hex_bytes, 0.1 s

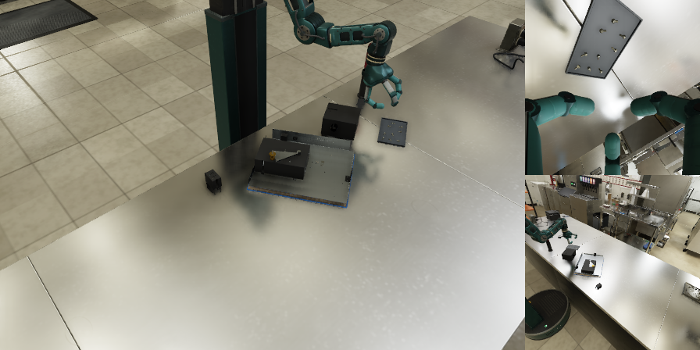R 437 799 1171, 49 79 -37, 78 -59 -23, 46, tips 0 -31 138, 27 16 137, -27 16 137. Base. Camera 932, 0 69 72, 100 0 0

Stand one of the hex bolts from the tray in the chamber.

81780382B81E796979CF98008247FA7F47F97F8800800800800800800
